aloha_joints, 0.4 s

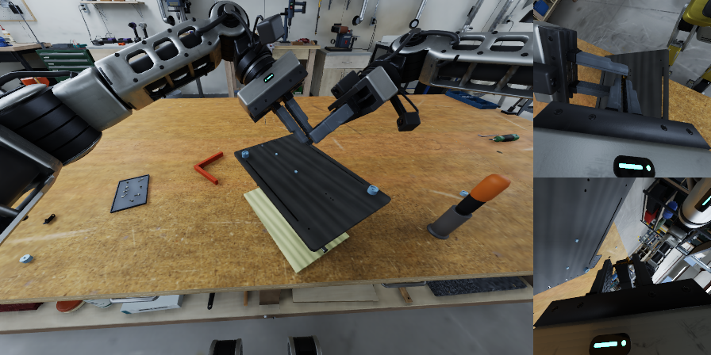R joints 114 48 -111 91 -14 76 -42, 404 -97 281, -37 78 -50, -81 0 59, 35. L joints 93 13 -73 72 -47 85 -101, 408 -81 283, -46 -61 -65, -38 79 -48, 6. Torso joints 318. Base. Head -2 42. Camera 124 -3 438, 74 -3 -67, -3 -100 0
[1.626, 0.228, -1.282, 1.254, -0.825, 1.491, -1.769, 0.05, 1.996, 0.835, -1.934, 1.593, -0.253, 1.322, -0.728, 0.32, 0.318, 0.000, 0.000, 0.000, -0.034, 0.734]

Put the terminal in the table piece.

[1.627, 0.228, -1.282, 1.252, -0.824, 1.493, -1.768, 0.00, 1.996, 0.836, -1.933, 1.586, -0.253, 1.330, -0.729, 0.45, 0.318, 0.000, 0.000, 0.000, -0.035, 0.734]
